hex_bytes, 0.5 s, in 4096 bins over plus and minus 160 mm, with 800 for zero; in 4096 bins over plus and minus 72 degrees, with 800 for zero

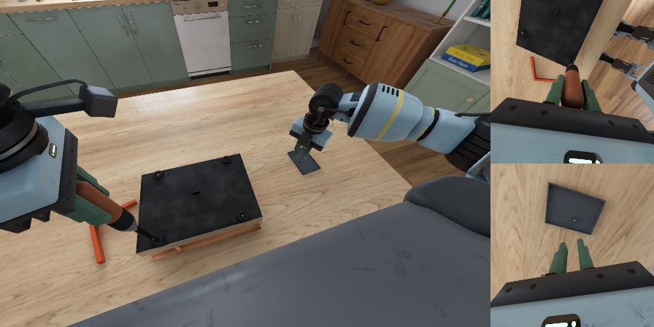R 190 474 397, -7 100 -2, 77 5 -64, 20. L -211 240 106, 1 100 1, 47 1 -88, 32. Base. Head -18 53. Camera 548, 0 80 60, 100 0 0

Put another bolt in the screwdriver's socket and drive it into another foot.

96C8339677C48567A6D16800800800800800800FFF800800800800800
